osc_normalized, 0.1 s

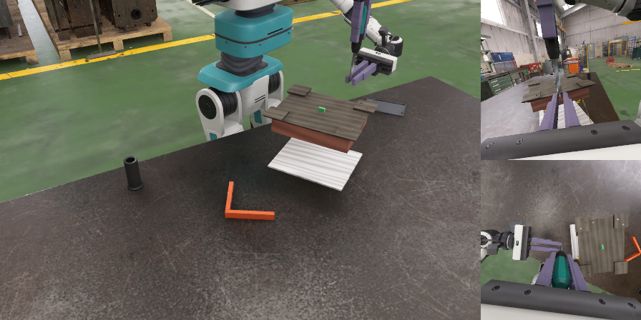R 452 1 356, 3 0 -100, 0 -100 0, 27. L 451 11 213, 0 -99 -13, -100 0 0, 13. Base. Camera 1045 -1125 802, -56 58 -59, 72 69 0

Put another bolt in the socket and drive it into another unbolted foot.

[0.000, 0.000, 0.000, 0.000, 0.000, 0.000, 1.00, -0.002, 0.002, 0.001, 0.000, 0.000, 0.000, 0.82, 0.000, 0.000, 0.000]
